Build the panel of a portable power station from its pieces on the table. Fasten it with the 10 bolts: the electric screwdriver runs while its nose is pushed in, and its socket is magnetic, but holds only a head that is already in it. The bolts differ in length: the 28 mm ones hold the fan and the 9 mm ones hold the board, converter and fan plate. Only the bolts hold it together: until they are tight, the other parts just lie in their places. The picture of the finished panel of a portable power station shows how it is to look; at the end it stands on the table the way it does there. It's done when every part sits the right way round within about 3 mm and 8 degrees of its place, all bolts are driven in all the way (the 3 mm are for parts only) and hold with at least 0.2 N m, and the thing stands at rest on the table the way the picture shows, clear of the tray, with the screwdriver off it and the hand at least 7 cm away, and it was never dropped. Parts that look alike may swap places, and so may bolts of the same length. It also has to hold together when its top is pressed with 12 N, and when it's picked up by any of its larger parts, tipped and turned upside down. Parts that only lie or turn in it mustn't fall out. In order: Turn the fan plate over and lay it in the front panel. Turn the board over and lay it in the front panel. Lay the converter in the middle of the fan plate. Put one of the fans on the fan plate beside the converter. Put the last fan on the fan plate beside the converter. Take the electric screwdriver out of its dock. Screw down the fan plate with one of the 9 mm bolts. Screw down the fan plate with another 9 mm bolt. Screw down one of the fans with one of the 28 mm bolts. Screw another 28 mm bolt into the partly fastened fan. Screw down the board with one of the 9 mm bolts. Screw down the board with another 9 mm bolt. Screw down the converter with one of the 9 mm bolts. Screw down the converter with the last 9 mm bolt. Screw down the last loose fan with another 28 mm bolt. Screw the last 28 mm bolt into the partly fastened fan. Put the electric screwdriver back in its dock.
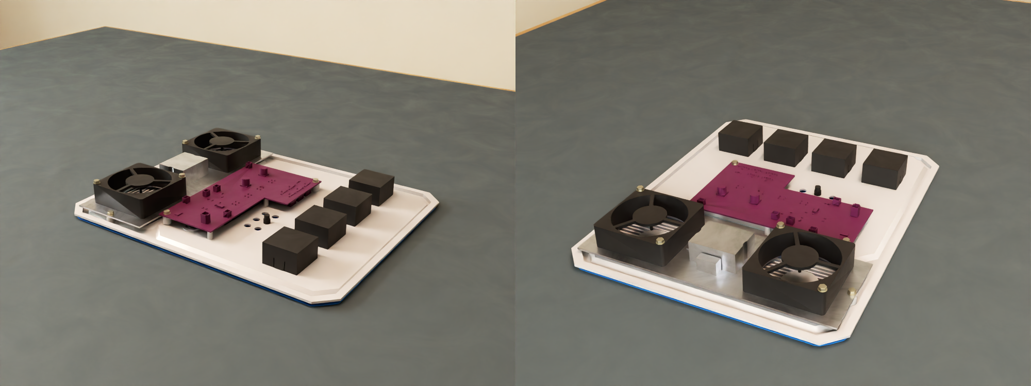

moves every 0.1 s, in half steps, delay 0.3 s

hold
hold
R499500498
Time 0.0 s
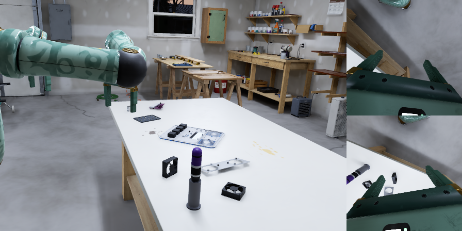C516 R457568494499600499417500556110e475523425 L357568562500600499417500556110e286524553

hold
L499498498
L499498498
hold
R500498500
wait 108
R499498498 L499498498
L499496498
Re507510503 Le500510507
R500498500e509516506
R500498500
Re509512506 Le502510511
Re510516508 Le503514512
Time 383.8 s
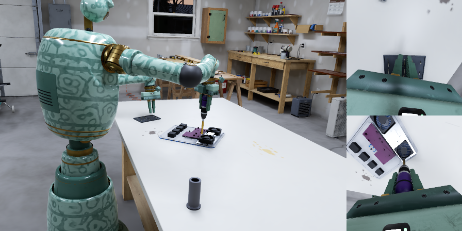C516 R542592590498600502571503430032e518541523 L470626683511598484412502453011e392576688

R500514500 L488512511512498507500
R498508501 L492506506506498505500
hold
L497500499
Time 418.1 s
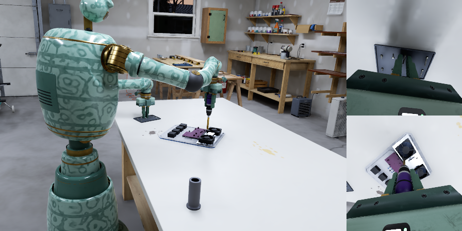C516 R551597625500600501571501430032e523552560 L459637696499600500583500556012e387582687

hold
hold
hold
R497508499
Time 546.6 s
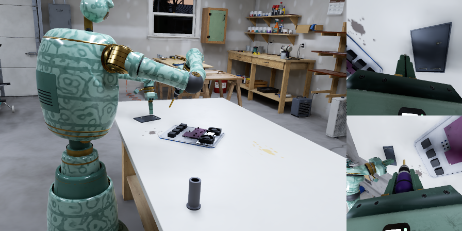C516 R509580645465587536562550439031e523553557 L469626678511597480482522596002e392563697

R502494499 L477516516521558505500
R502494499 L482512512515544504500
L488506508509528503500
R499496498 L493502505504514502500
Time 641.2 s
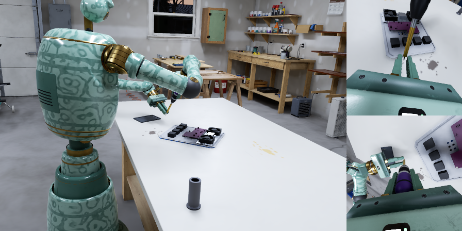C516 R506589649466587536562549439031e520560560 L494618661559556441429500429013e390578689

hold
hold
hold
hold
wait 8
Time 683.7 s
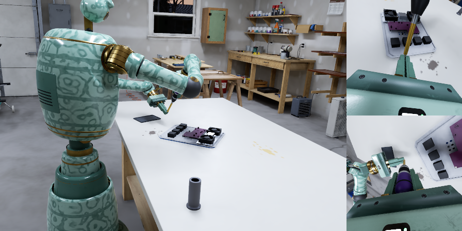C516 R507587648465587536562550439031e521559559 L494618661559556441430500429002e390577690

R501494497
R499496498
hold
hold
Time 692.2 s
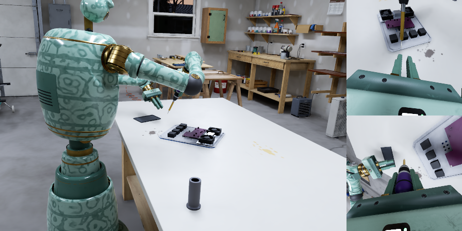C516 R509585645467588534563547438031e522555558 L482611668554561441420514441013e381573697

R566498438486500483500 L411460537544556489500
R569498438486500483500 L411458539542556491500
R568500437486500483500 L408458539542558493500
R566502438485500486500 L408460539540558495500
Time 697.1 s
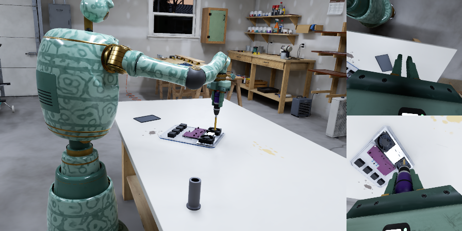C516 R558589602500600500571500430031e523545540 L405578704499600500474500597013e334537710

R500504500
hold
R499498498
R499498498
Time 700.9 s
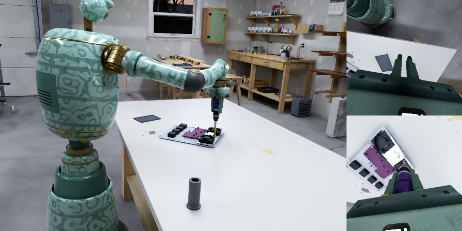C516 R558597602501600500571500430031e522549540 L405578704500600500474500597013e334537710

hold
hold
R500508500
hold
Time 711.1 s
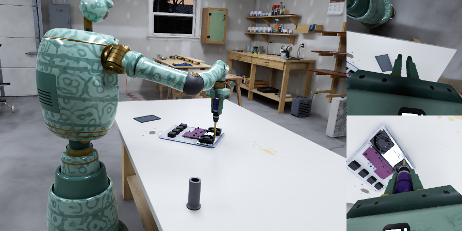C516 R558599602501600500571500430031e521552540 L405578704500600500474500597013e334537710

R502462496500498500500
R507444493500494500500
R514434485500490500500
R524430479497486499500
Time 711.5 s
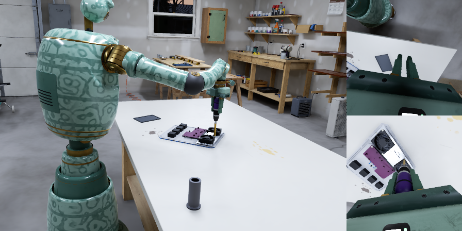C516 R558597602501600500571500430031e522551540 L405578704499600500474500597013e334537710

R533434470497480499500
R540444466500478500500
R542462466502480499500
R541480467502482499500
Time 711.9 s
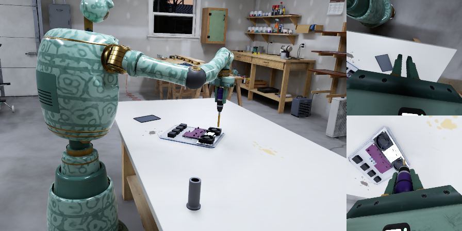C516 R562582598501600499577499437031e523545540 L405578704499600500474500597013e334537710

R532494476500486500500
R520500484500490500500
hold
R501500497
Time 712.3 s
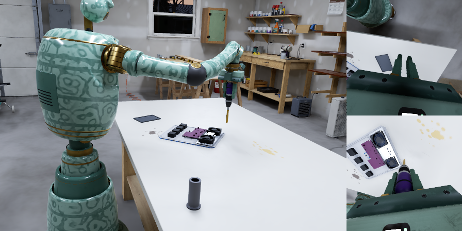C516 R571576591501600500586500449031e524542541 L405578704500600500474500597013e334537710

hold
hold
hold
B500500496
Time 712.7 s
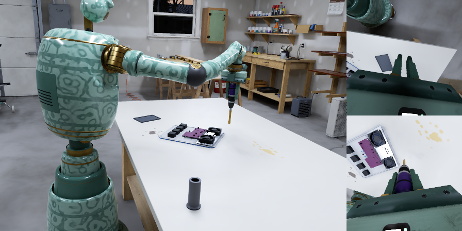C516 R573576590501600500587500452031e524543541 L405578704500600500474500597013e334537710

B500500486
B500500475
B500500464
B500501455
B500501446
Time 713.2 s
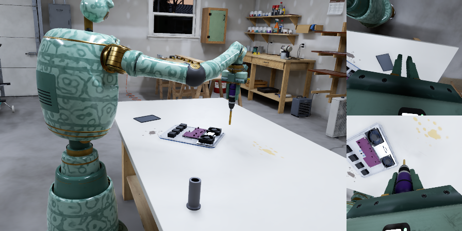C516 R573576585501600500586499449031e523543539 L408578704500600499477500597013e337537711

B500500437
B500500430
B500501426
B500501422
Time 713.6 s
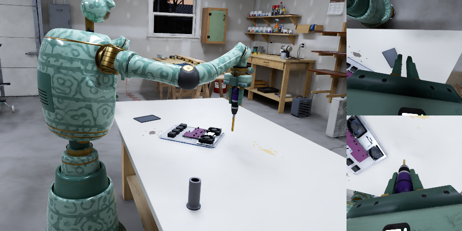C516 R571576558501600500578499437031e516543522 L426578700499600500491500600013e354537717

B500501421
B500501422
B500500423
B500500428
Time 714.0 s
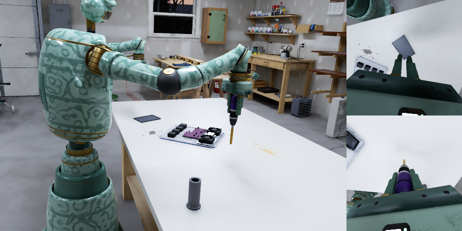C516 R561576518501600500562500421031e499543496 L451578689499600500514500599013e384537722

B500501432
B500501439
B500500448
B500500457
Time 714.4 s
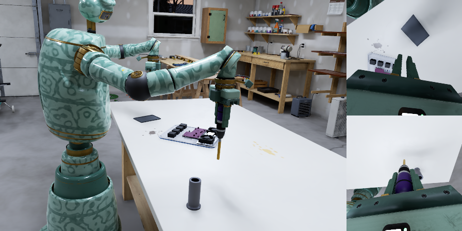C516 R542576481501600500542500409031e477543473 L473578672499600500536500593013e416537720

B500500467
B500500479
B500500490
hold
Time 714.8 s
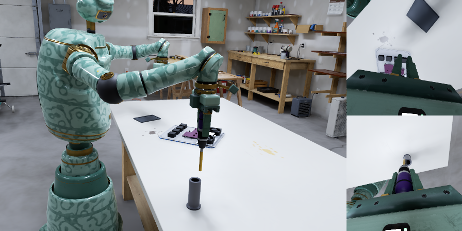C516 R527576462501600500530500405031e458543461 L485578660499600500548500588013e438537714

hold
hold
hold
hold
hold
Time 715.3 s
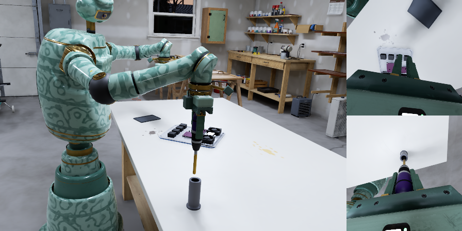C516 R522576456501600500526500403031e453543458 L488578656499600500551500586013e443537712

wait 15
R498498501
R500502500
R501512502500498500500
R502522503
R504532502500498500500
R501542502
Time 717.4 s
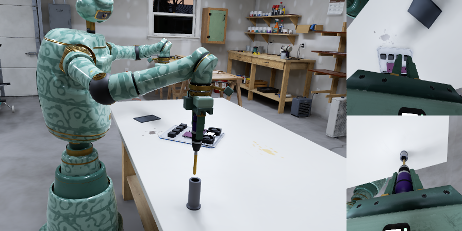C516 R523577457501600500526500403031e453543458 L488578656499600500551500586013e443537712

R500550500
R499554498
R497554499
R498552501
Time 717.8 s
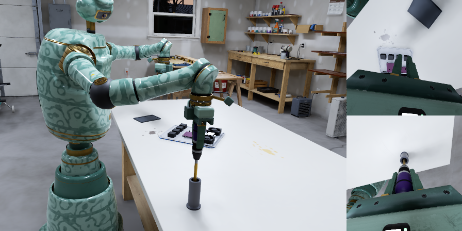C516 R523586457500600500527500404031e453547459 L488578656499600500551500586013e443537712

R498542501
R498532501
R498522501
R498514501
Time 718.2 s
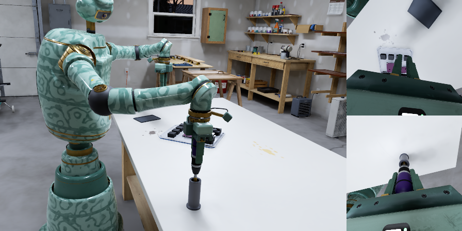C516 R523598457500600500527500404031e452552460 L488578656499600500551500586013e443537712

R498510501
R499508498
R499506498
R498504501
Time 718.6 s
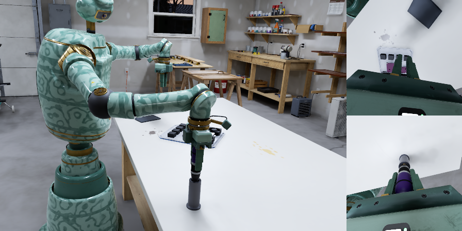C516 R523603457500600500527500404031e451554460 L488578656499600500551500586013e443537712

hold
hold
hold
hold
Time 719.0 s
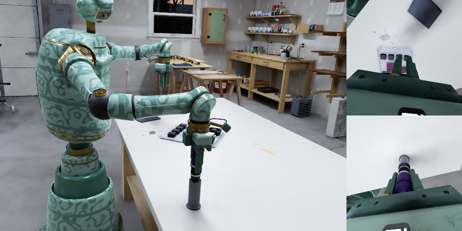C516 R523605457500600500527500404031e451555460 L488578656499600500551500586013e443537712

hold
R498498501500500500528
hold
hold
R499500498
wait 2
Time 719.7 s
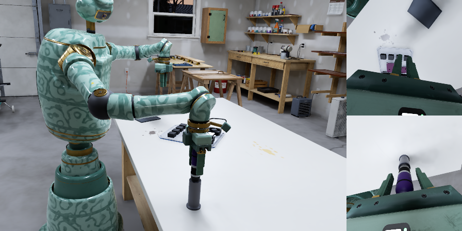C516 R523605457501600500527499404059e451555460 L488578656499600500551500586013e443537712

R498498501
R498490501
R500478500
R500460500
R500444500
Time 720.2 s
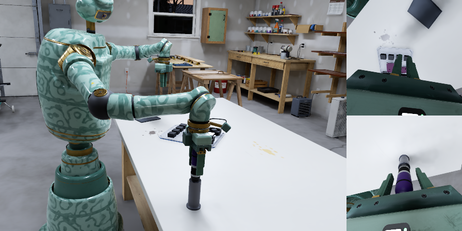C516 R523605457501600500527500404059e451555460 L488578656499600500551500586013e443537712

R500434500
R498432501
R497434499
R499438498
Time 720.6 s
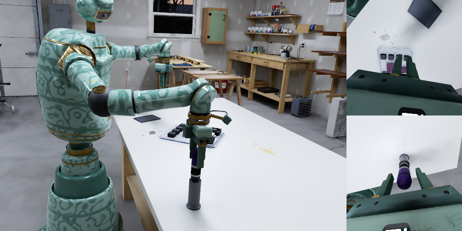C516 R523597457501600500527499404059e452552459 L488578656499600500551500586013e443537712

R499448498
R498464501
R498480501
hold
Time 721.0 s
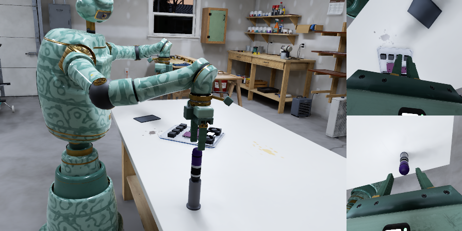C516 R523583457501600500527499404059e453546459 L488578656499600500551500586013e443537712

hold
hold
hold
hold
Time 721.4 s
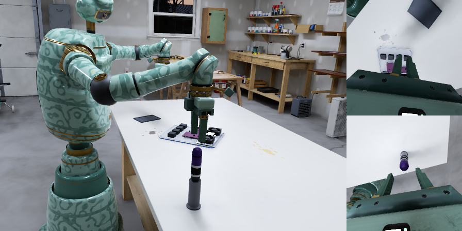C516 R523577457501600500527500404059e454544459 L488578656499600500551500586013e443537712

hold
hold
hold
hold
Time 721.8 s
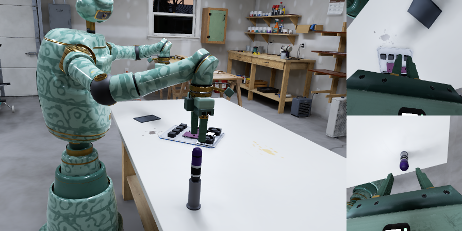C516 R523578457500600500527500404059e454544459 L488578656499600500551500586013e443537712

hold
hold
hold
hold
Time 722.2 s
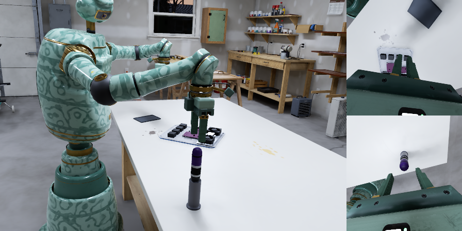C516 R523578457500600500527500404059e454544459 L488578656499600500551500586013e443537712

done
